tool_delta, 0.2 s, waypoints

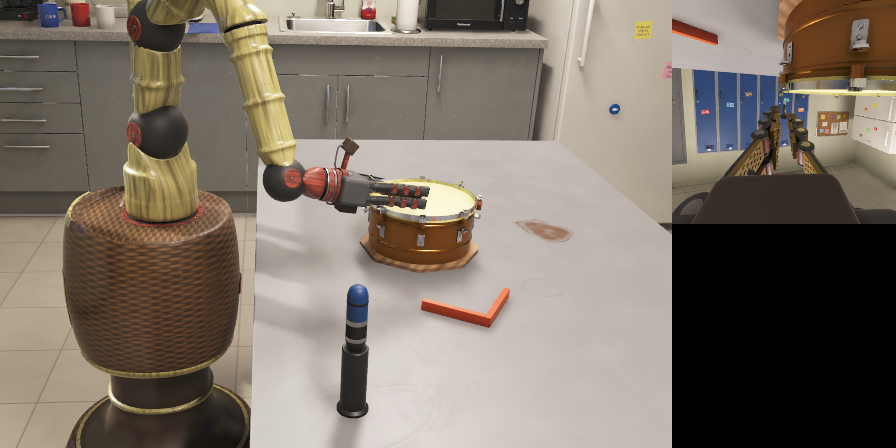R 175 527 1412, 92 21 33, -36 8 93, 11. Base. Camera 694, 1 39 92, 100 -3 0

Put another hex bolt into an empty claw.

R511496503502500501495
